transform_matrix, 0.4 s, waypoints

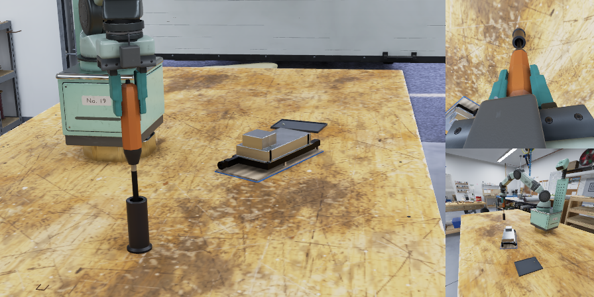R 237 -578 274, 1 0 -100, -86 -50 0, 32. Camera 637 -1728 570, -19 94 -30, 98 19 -2
matrix: 0.504 -0.864 0.006 0.237 -0.864 -0.504 -0.004 -0.578 0.007 -0.003 -1.000 0.274; gripper: 0.032

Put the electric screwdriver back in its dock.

matrix: 0.504 -0.864 0.005 0.236 -0.864 -0.504 -0.004 -0.577 0.006 -0.003 -1.000 0.226; gripper: 0.000
